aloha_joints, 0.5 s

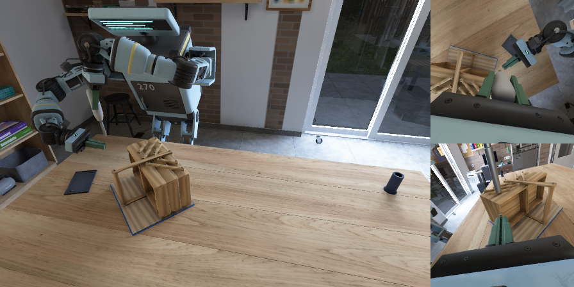R joints 96 40 -91 81 -21 55 82, 519 -68 934, -17 95 -26, 98 17 0, 2. L joints 123 7 -72 79 87 -98 33, 527 -42 1126, 18 -16 -97, -65 -76 1, 33. Torso joints 427. Base. Camera 1211 565 1468, -82 -18 -54, -21 98 0
[2.142, 0.114, -1.250, 1.385, 1.524, -1.716, 0.569, 0.30, 1.670, 0.703, -1.581, 1.416, -0.365, 0.966, 1.438, 0.02, 0.427, 0.000, 0.000, 0.000]

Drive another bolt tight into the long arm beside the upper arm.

[2.145, 0.113, -1.248, 1.385, 1.526, -1.718, 0.569, 0.00, 1.486, 0.725, -1.433, 1.520, -0.197, 0.780, 1.290, 0.04, 0.427, 0.000, 0.000, 0.000]
